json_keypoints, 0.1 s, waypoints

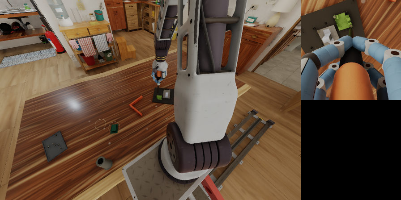R 708 -220 934, 1 -1 -100, 86 52 0, 0, tips 20 -4 146, 18 9 146, -18 7 146, -18 -6 146. Base. Head -34 50. Camera 272 147 1384, 53 -36 -77, -56 -83 0
{"arm": {"points": [706.9, -218.9, 1053.7, 699.0, -225.1, 933.7, 716.1, -214.7, 933.7], "thumb": [19.8, -3.7, 146.1], "index": [18.4, 8.7, 145.8], "middle": [-18.4, 6.8, 146.2], "ring": [-18.4, -6.4, 145.8]}, "base": [0.0, 0.0, 0.000], "head": [-0.595, 0.873]}

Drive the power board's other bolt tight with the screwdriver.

{"arm": {"points": [678.7, -205.2, 1058.6, 685.9, -219.5, 939.3, 700.4, -205.7, 940.2], "thumb": [18.0, 8.2, 139.9], "index": [18.4, -7.6, 138.0], "middle": [-18.4, -10.0, 137.3], "ring": [-18.4, 9.8, 137.7]}, "base": [-0.1, 0.4, 0.001], "head": [-0.583, 0.873]}
